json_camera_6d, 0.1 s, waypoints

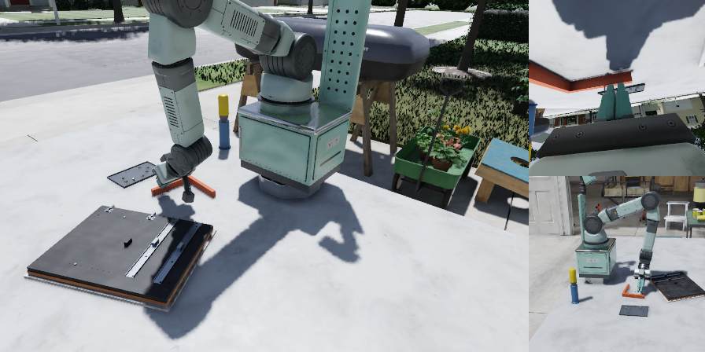R -289 17 954, -53 34 77, -71 32 -63, 6. Camera 527, 3 -88 -48
{"arm": {"position": [-0.289, 0.017, 0.954], "rotation": [0.464, 0.884, -0.066, -0.707, 0.324, -0.629], "gripper": 0.006}}

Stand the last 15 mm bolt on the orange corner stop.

{"arm": {"position": [-0.289, 0.019, 0.955], "rotation": [0.465, 0.883, -0.068, -0.706, 0.323, -0.630], "gripper": 0.003}}
